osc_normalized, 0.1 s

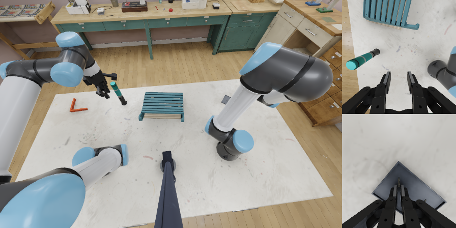R 423 -617 29, -5 0 -100, 0 100 0, 6. L 379 301 330, 0 0 -100, -100 -10 0, 36. Camera -94 -7 847, 49 -6 -87, -11 -99 0

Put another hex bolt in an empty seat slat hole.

[-0.001, 0.000, 0.016, 0.000, 0.000, 0.000, 0.99, 0.000, 0.000, 0.000, 0.000, 0.000, 0.000, 0.15]
